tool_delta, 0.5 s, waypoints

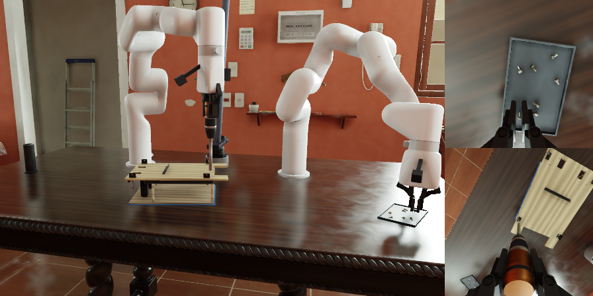R -34 95 1077, -1 100 -1, -41 0 91, 34. L 554 352 994, -10 98 -14, -84 -1 55, 8. Camera 386, 0 19 98, 100 -1 0

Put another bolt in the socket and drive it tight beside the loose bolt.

R500500499500500500490 L500500503500500500501
